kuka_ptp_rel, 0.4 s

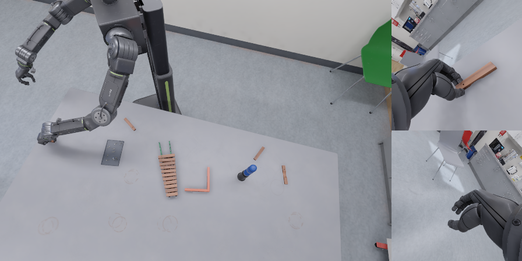R joints 57 27 -74 66 36 -50 47, 650 -158 82, -1 -1 -100, 100 5 -1, 22, tips 12 22 104, 19 57 106, 5 56 106, -8 33 55, -18 32 50. L joints 36 27 -40 59 50 -42 -13, 618 225 13, 1 0 -100, -91 41 -1, 12, tips 11 -25 105, 20 -48 106, 6 -50 106, -9 -36 47, -18 -35 43. Torso joints 783. Base. Camera 76 900 1137, -20 -35 -92, -92 38 5

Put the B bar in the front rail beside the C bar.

R: PTP_REL {A1 -0.03, A2 0.03, A3 0.00, A4 0.07, A5 -0.05, A6 -0.01, A7 0.05}
R: GRIP(21.9)
L: PTP_REL {A1 -0.37, A2 2.22, A3 0.25, A4 5.09, A5 -0.49, A6 -2.88, A7 2.35}
L: GRIP(0.0)
